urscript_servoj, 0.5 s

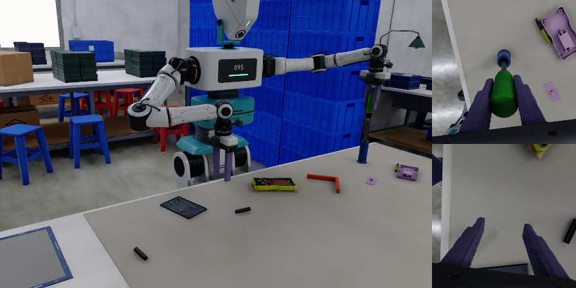R joints 48 52 -66 128 -116 96 -21, 328 -200 846, -1 1 -100, 100 0 -1, 64. L joints 95 83 -78 72 -94 106 -101, 386 621 1045, 0 0 -100, 100 0 0, 32. Torso joints 390. Base. Camera 1413 -984 1401, -78 54 -31, 56 83 3
servoj([0.8306, 0.9129, -1.1568, 2.2388, -2.0273, 1.6674, -0.3647]) # right
rq_move(128) # right
servoj([1.6535, 1.4465, -1.3662, 1.2636, -1.6493, 1.8487, -1.7603]) # left
rq_move(191) # left
set_torso([0.390])
set_base([0.000, 0.000, 0.0000])

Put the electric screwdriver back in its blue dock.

servoj([0.8301, 0.9138, -1.1568, 2.2397, -2.0284, 1.6666, -0.3646]) # right
servoj([1.5675, 1.4726, -1.4007, 1.2927, -1.6171, 1.7331, -1.7513]) # left
rq_move(255) # left
set_base([0.000, 0.000, -0.0001])
